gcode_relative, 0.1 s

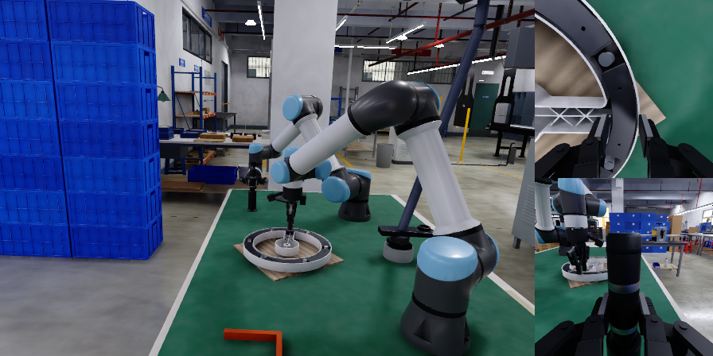R 549 -471 137, 0 100 -1, 100 0 0, 29. L 378 -127 66, 0 0 -100, -12 -99 0, 34. Camera 462 1150 542, 1 -97 -23, -100 -2 3

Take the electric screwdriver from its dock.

T1 G91 G1 X-0.5 Y0.0 Z12.8 A0.0 B0.0 C0.0 S0.2
T2 G91 G1 X0.0 Y0.0 Z1.5 A0.0 B0.0 C0.2 S33.9
